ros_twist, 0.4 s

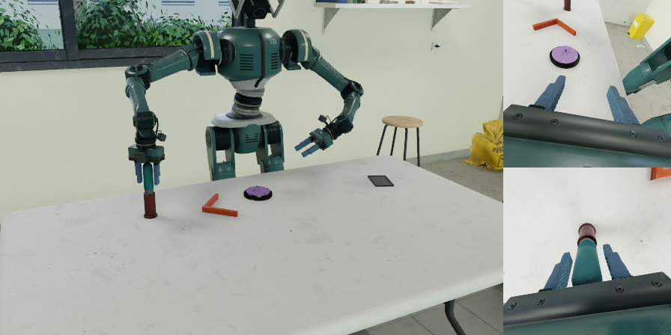R 428 -560 895, 0 0 -100, 63 77 0, 52. L 362 80 902, -14 -86 -49, -99 16 0, 70. Base. Camera 1942 -875 1491, -85 40 -34, 42 91 1

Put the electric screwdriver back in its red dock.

right_twist: {linear: {x: 0.000, y: 0.000, z: 0.059}, angular: {x: 0.00, y: 0.00, z: 0.00}}
right_gripper: {position: 0.052}
left_twist: {linear: {x: 0.000, y: 0.000, z: 0.000}, angular: {x: 0.00, y: 0.00, z: 0.00}}
left_gripper: {position: 0.069}
cmd_vel: {linear: {x: 0.000, y: 0.000}, angular: {z: 0.000}}
